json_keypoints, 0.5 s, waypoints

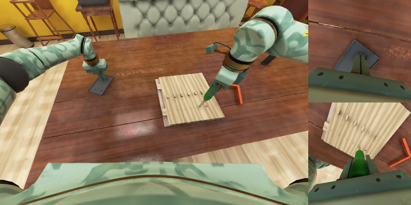R 424 -237 169, -1 0 -100, 79 -61 -1, 37. L 633 322 15, 0 0 -100, 13 -99 0, 2. Base. Head 0 60. Camera 174 0 500, 50 0 -87, 0 -100 0
{"right": {"points": [424.7, -237.0, 288.5, 400.9, -219.6, 168.7, 446.5, -254.4, 168.4]}, "left": {"points": [633.0, 322.2, 135.0, 634.8, 311.2, 15.0, 631.8, 332.7, 15.0]}, "base": [0.0, 0.0, 0.000], "head": [0.001, 1.046]}

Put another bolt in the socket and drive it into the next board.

{"right": {"points": [424.2, -236.5, 284.0, 407.1, -224.4, 164.1, 439.2, -248.8, 163.9]}, "left": {"points": [632.6, 323.2, 133.4, 634.1, 313.0, 13.4, 631.4, 333.2, 13.4]}, "base": [0.0, 0.2, 0.000]}
